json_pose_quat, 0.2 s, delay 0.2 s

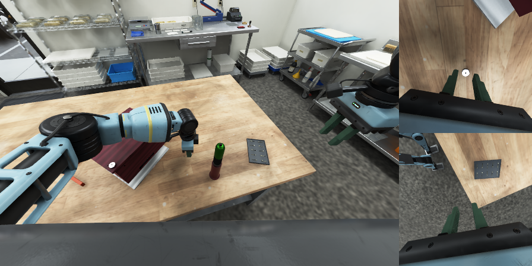R 399 -371 1062, 0 0 -100, 100 1 0, 30. L 522 45 797, 0 1 -100, 100 0 0, 34. Base. Camera 170 -1 1352, 64 -1 -77, -1 -100 0
{"right": {"position": [0.399, -0.371, 1.062], "rotation": [0.002, -0.703, -0.711, 0.001], "gripper": 0.030}, "left": {"position": [0.522, 0.045, 0.797], "rotation": [0.003, -0.706, -0.708, -0.004], "gripper": 0.034}, "base": [0.000, 0.000, 0.000]}

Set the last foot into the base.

{"right": {"rotation": [0.003, -0.703, -0.711, 0.001]}, "left": {"position": [0.523, 0.043, 0.786], "gripper": 0.032}}
